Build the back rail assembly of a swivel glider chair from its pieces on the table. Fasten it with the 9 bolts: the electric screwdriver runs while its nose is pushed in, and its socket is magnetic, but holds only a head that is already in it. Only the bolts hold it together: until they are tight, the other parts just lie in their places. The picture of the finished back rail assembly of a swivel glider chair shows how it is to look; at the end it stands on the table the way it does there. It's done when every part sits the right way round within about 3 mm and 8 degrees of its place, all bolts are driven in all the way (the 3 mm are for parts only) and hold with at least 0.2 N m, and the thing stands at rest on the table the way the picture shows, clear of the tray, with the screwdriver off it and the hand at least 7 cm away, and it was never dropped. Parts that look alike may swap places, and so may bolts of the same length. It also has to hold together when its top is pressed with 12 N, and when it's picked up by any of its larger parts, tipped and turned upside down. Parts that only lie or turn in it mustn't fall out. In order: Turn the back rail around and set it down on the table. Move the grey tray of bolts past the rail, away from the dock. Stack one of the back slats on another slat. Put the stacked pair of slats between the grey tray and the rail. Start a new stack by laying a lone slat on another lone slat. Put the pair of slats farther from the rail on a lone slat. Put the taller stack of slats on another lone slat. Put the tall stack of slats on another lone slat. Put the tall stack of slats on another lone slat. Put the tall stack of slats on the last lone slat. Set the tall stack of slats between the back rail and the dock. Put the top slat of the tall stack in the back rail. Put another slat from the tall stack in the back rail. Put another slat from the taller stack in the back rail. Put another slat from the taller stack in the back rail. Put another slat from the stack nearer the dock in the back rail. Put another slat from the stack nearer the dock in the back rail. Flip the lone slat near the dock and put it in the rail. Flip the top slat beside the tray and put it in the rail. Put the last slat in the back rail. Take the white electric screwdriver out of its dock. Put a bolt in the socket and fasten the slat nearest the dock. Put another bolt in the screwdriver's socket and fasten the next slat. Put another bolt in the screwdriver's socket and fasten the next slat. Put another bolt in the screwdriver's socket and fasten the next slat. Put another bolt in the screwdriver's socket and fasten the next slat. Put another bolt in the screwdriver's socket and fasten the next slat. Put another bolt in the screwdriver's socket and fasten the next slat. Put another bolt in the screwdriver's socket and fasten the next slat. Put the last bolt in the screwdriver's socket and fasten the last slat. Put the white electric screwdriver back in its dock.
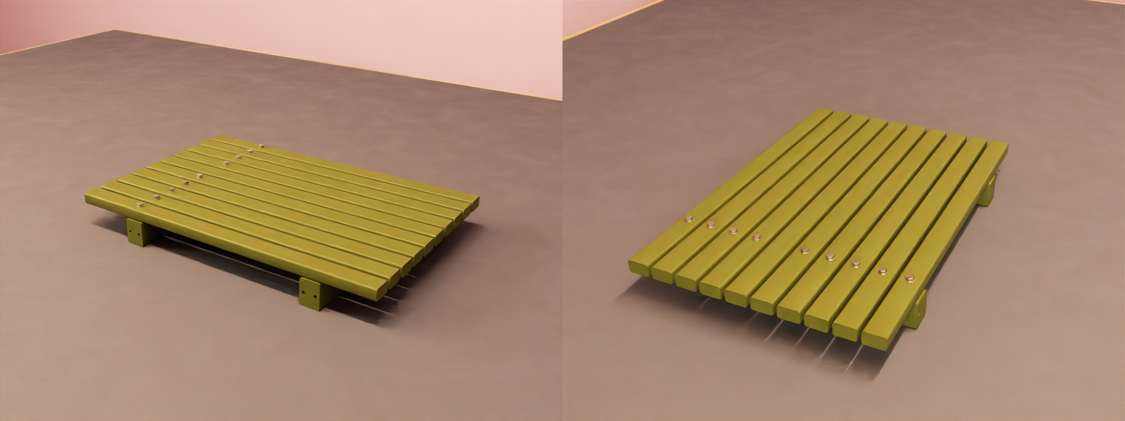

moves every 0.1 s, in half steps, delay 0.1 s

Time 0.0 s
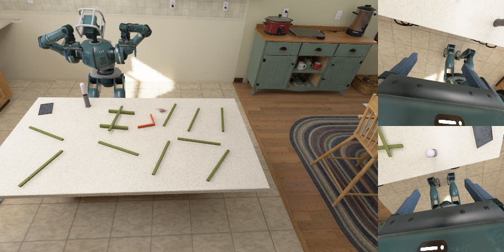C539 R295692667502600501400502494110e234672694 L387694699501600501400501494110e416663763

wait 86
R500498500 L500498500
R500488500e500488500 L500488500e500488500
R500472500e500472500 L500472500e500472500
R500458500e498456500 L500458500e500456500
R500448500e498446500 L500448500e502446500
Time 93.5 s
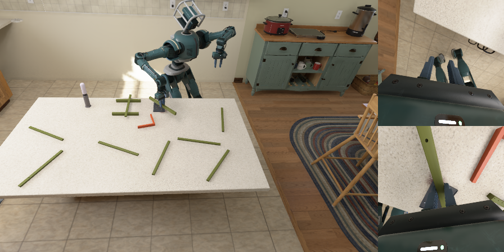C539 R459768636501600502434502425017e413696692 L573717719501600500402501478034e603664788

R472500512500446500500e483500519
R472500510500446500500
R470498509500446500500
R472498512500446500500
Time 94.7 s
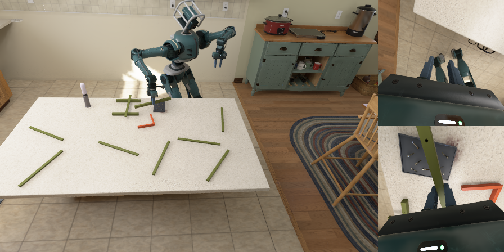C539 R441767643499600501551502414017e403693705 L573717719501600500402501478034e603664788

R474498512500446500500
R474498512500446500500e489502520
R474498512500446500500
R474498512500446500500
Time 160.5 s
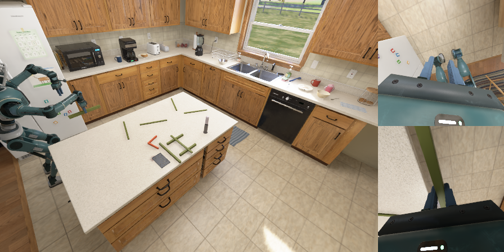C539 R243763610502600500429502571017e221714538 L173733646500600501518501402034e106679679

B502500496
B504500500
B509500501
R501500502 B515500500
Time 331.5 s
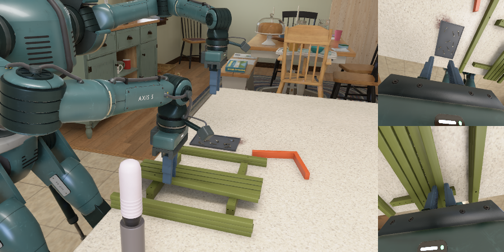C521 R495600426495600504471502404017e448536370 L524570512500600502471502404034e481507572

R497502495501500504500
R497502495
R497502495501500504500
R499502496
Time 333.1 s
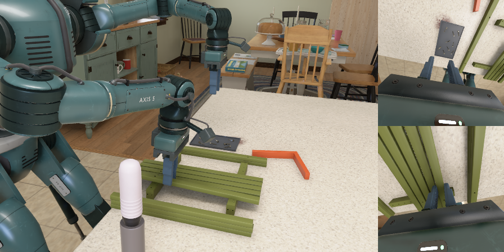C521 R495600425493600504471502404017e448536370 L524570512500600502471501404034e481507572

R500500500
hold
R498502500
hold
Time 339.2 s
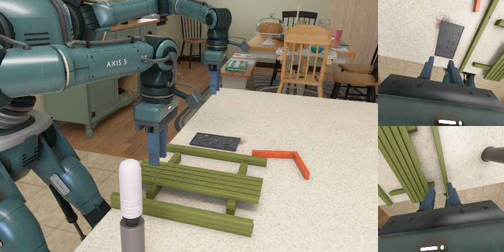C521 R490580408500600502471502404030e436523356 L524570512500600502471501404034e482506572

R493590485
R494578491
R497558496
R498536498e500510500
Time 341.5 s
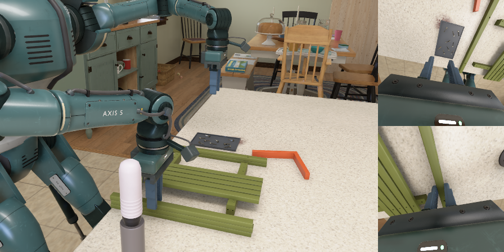C521 R488603405500600502471502404017e434534355 L524570512500600502471501404034e481507572

R500480500
R502454502
R507428507
R522416518
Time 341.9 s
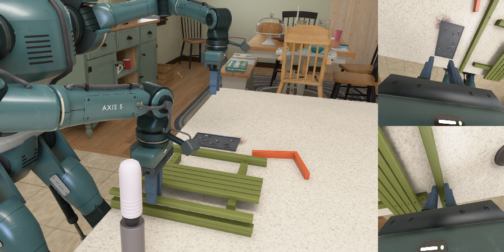C521 R488598405500600502471502404017e434532355 L524570512500600502471502404034e481507572

R534420530
R536438528e534466526
R526460519
R516478509
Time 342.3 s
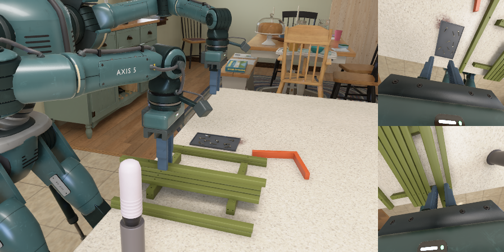C521 R494581411499600502471502404017e440525359 L524570512500600502471502404034e481507572

hold
hold
R500500500500500498500
hold
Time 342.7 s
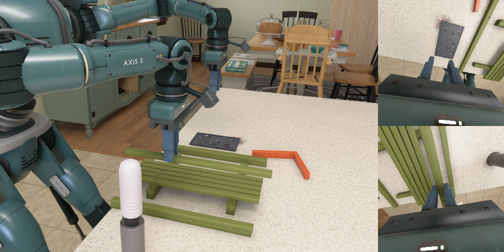C521 R496579412500600502471502404017e442523361 L524570512500600502471502404034e481507572

R500500500
hold
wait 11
R499508504
R496524511500500502500
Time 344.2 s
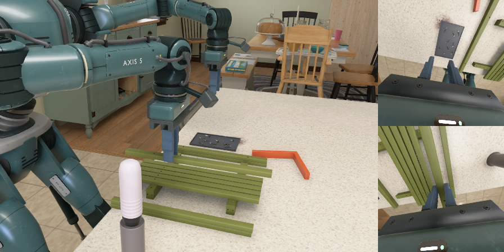C521 R496579412500600502471502404017e442523360 L524570512500600502471501404034e481507572

R492544522501500506500
R489566535504500507500
R489574537503500505500
R491566526
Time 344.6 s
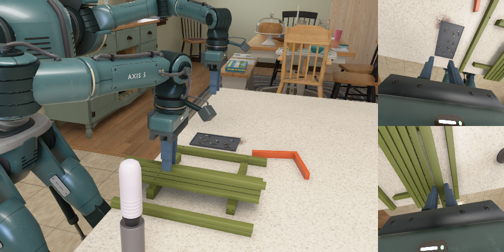C521 R495586415497600503471502404017e444529363 L524570512500600502471502404034e481507572

R494546513500500502500
R499528504
R500516502
R500508500
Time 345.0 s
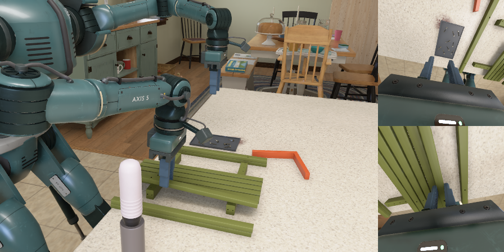C521 R493599420494600504471502404017e445535366 L524570512500600502471502404034e481507572

R498504500
R498502498
R497500496
R497500495
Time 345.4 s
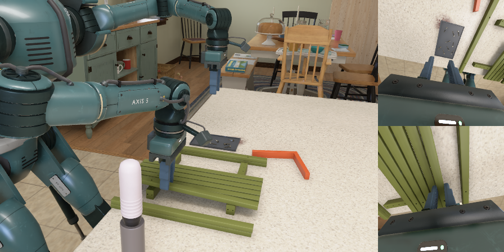C521 R494600420495600503471502404017e445535366 L524570512500600502471501404034e481507572

R497500495501500504500
hold
R500502500
R501502506
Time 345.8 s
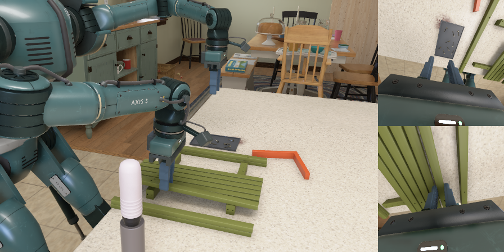C521 R493600420495600504472502404017e445535365 L524570512500600502471501404034e481507572

R504500507
hold
R502500500
R501500496502498502500e500494498
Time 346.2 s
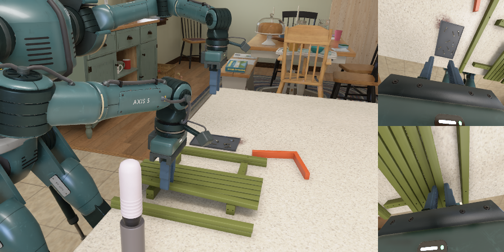C521 R494600420494600503470501405017e446535366 L524570512500600502471502404034e481507572

R501500494
R501502494500500502500
R502502498
R505502503
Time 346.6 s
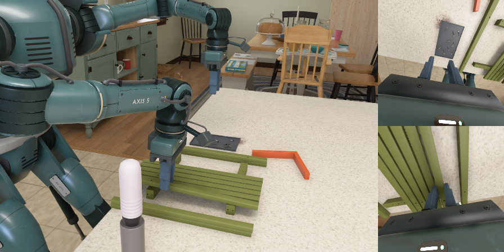C521 R494600420493600504472502404017e445534366 L524570512500600502471501404034e481507572

R505502505
R503502504500500502500
hold
R500500498
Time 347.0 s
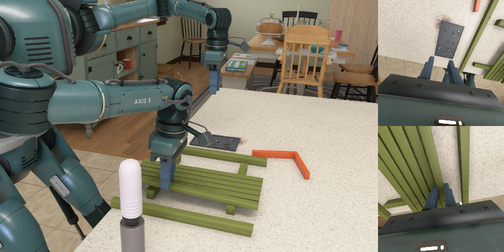C521 R494600420493600504470502404017e446535366 L524570512500600502471502404034e481507572

hold
hold
R500502500500500500515
R500502500500500500504
hold
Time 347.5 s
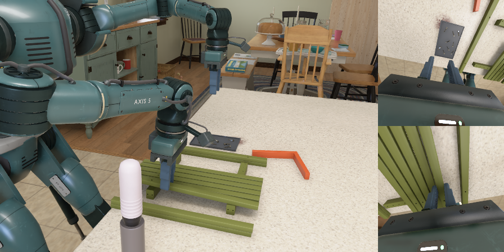C521 R494600420493600504471502404017e446535366 L524570512500600502471501404034e481507572

hold
hold
hold
hold
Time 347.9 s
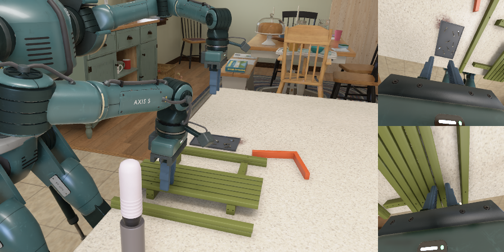C521 R494601420493600504471502404021e446535366 L524570512500600502471501404034e481507572

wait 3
R500498500500500500504
R500492500
R506482499499500496526
R515468493498500488500
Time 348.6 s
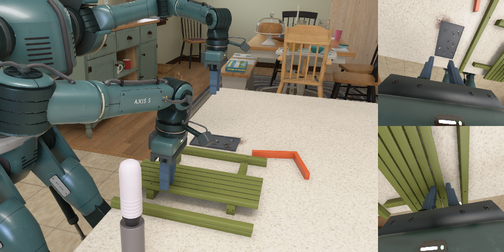C521 R494600420493600504471502404025e446534366 L524570512500600502471501404034e481507572

R524452485493500477533
R535440479489500465500
R535444481489500465500
R528456486493500473500
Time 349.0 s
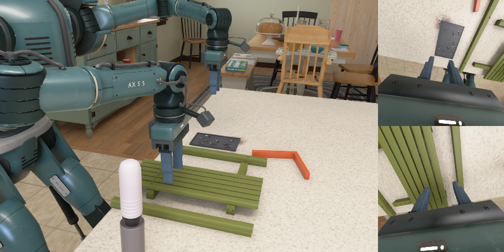C521 R498592418506600500471502404056e444529363 L524570512500600502471501404034e481507572

R517474493495500485500
R507490496
R502498500500500498500e500492500
hold
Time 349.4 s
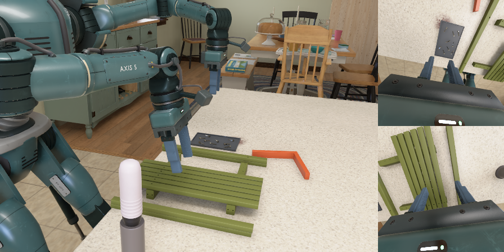C521 R503583415523597495472502404066e443526361 L524570512500600502471501404034e481507572

hold
hold
hold
hold
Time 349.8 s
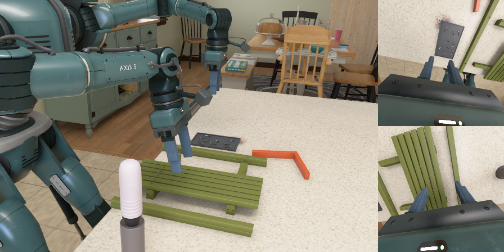C521 R503583415523597495472502404066e442525361 L524570512500600502471502404034e481507572

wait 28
R498498498500500502480
R487492494502500508500
R473484487505500513474
R455474480507500523500
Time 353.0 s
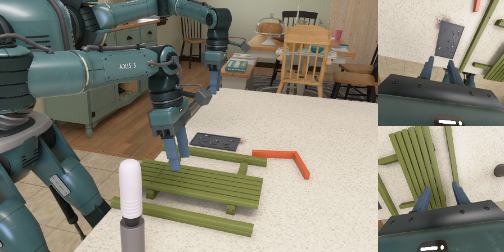C521 R502583415521598496471502404053e442525361 L524570512500600502471501404034e481507572

R449470478508500529500
R458474482507502523500
R471482487505502515500
R485492495
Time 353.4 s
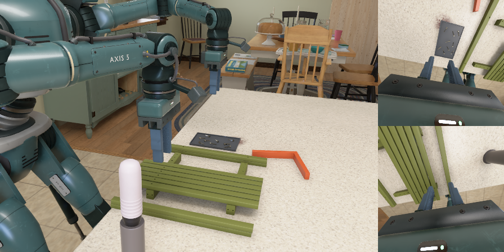C521 R491577410503600501470502405036e438523357 L524570512500600502471501404034e481507572

hold
R500500500500500502500
hold
hold
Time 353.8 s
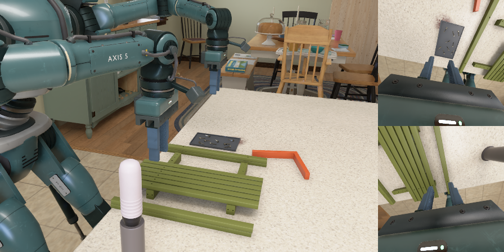C521 R490576410500600502470502405036e437522356 L524570512500600502471501404034e481507572

hold
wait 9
R500506498500500500497
R497520496
R496542493500500500497
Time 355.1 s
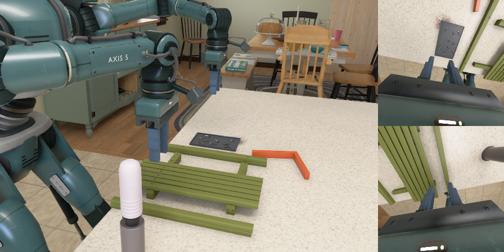C521 R490577409500600502470502405033e437523356 L524570512500600502471501404034e481507572

R495570487
R495588483e489534494
R497590482
R498580488
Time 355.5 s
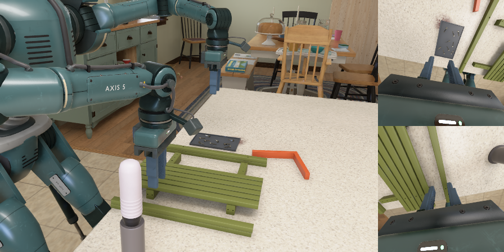C521 R489593407500600502470502404030e435529355 L524570512500600502471501404034e481507572

R499560494
R500538498
R498520500
R498510502
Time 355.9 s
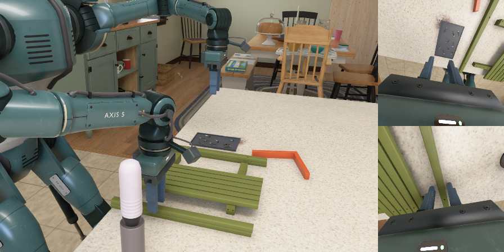C521 R489605405500600502470502405030e435535356 L524570512500600502471501404034e481506572

R500504500
R500504498
hold
hold
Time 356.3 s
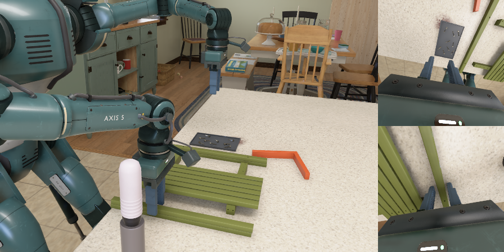C521 R489606405500600502470502405030e434536356 L524570512500600502471501404034e481506572

R498500500500500500470
hold
R500500500
hold
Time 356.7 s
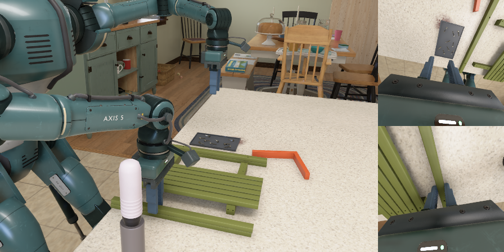C521 R489606405500600502470502405018e434536356 L524570512500600502471501404034e481506572

hold
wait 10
R500494500
R500486500
R500466502
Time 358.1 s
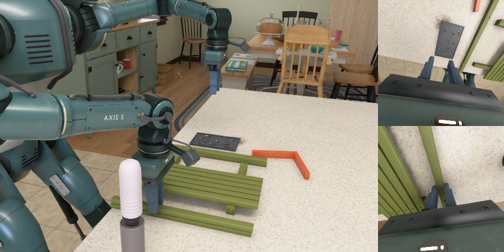C521 R489605405500600502470502404017e434536356 L524570512500600502471501404034e481506572

R501442504
R508434519
R518444541
R529458564
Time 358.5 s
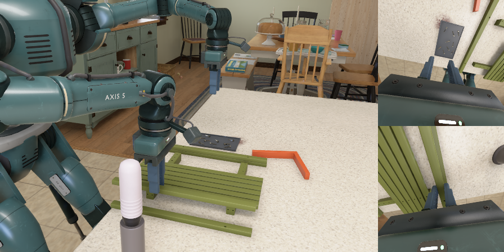C521 R489594407500600502470502405017e435531356 L524570512500600502471502404034e481506572

R534468581e558484556
R538474588
R541476592500498498500
R538476590
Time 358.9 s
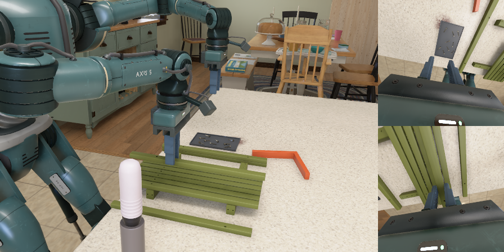C521 R497586426499600502471502404017e447528368 L524570512500600502471501404034e482505572

R539474592
R536476591e543484583
R535478583 Le498508500
R530482568e526488568
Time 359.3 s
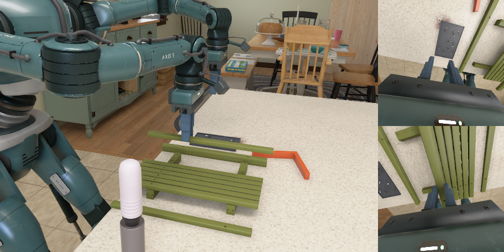C521 R505581444499600502471502404017e458526386 L524570512500600502471502404034e482505572

R520486549 Le498504500
R511490526
R504500509
hold
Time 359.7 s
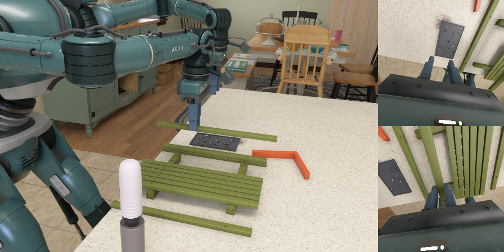C521 R509578456500600502471502404017e462525397 L524570512500600502471502404034e481507572

R500500500
hold
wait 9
R498504498
R490520492500500502500e496504489
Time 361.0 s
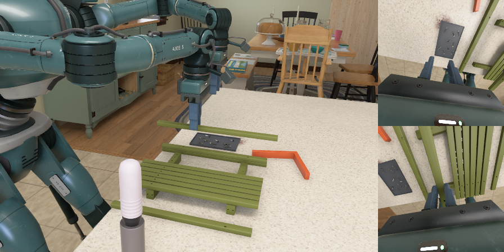C521 R510578456500600502471502404017e462525397 L524570512500600502471501404034e481506572

R480540483501500504500 Le500500502
R469562478503500505500
R467574476504500507500
R476568482e490530480
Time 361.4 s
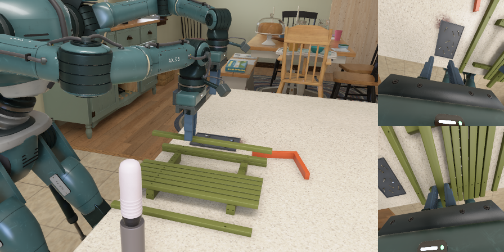C521 R506585453498600503471502404017e461530393 L524570512500600502471501404034e482506572

R486552491
R495532495
R500518498
R500510500
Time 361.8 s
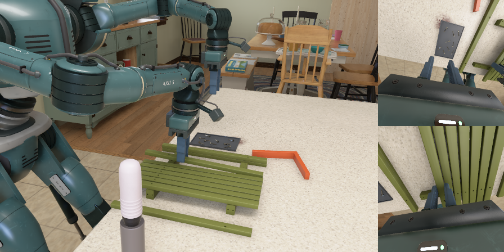C521 R502598450495600504471502404017e459535390 L524570512500600502471501404034e481507572

R500504502
R500502502500500502500
R501502504501500504500
R501502506
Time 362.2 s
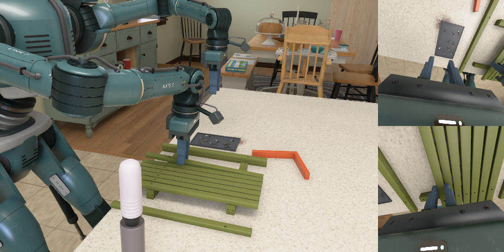C521 R502600450496600504471502404017e459536390 L524570512500600502471501404034e481507572

R499502506
R501500504
hold
R499500496501498504500
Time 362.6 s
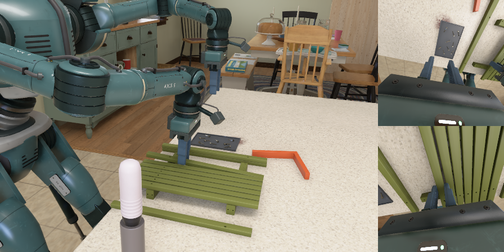C521 R503600451495600504470502405017e459536391 L524570512500600502471502404034e482507572

R499500494
R499502494
R500502498
R501502504
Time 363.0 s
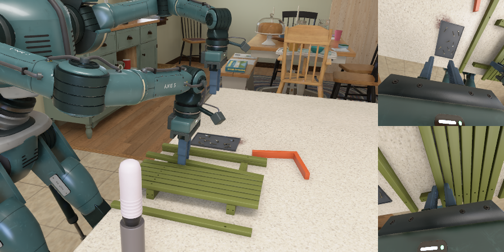C521 R503600450494600504471502404017e459536391 L524570512500600502471501404034e481507572

R503502505
hold
R502502500502498502500
R504502497
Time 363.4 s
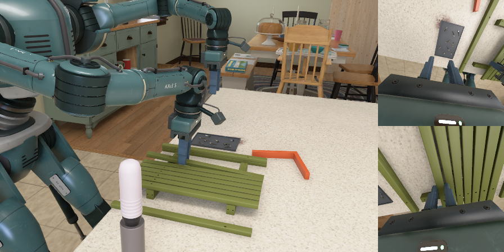C521 R503600451494600503470501405017e459536392 L524570512500600502471502404034e481507572

R501500494
hold
hold
R500500500
